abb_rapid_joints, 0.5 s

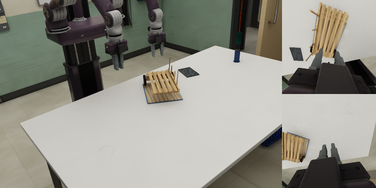R joints -8 58 -12 90 0 45 9, 543 -118 321, 0 -1 -100, 1 -100 1, 16. L joints 7 33 26 104 0 18 -34, 414 234 255, 0 0 -100, -45 -89 0, 40. Torso joints 878. Base. Camera 1565 -733 794, -72 51 -47, 61 79 -8
T_ROB_R: MoveAbsJ [-8.5,57.5,-12.2,89.8,-0.2,44.8,8.7], vmax, fine, tool0;
T_ROB_R: g_MoveTo 16.0;
T_ROB_L: MoveAbsJ [7.2,32.8,26.1,103.5,0.1,17.7,-34.4], vmax, fine, tool0;
T_ROB_L: g_MoveTo 40.1;
Set_torso [877.7];
Set_base [0.0,0.0,0.0];

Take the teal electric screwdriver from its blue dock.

T_ROB_R: MoveAbsJ [-8.9,57.7,-12.3,89.6,-0.4,45.1,9.2], vmax, fine, tool0;
T_ROB_L: MoveAbsJ [7.7,33.0,26.0,103.3,0.7,17.8,-35.4], vmax, fine, tool0;
Set_base [6.8,53.9,3.5];
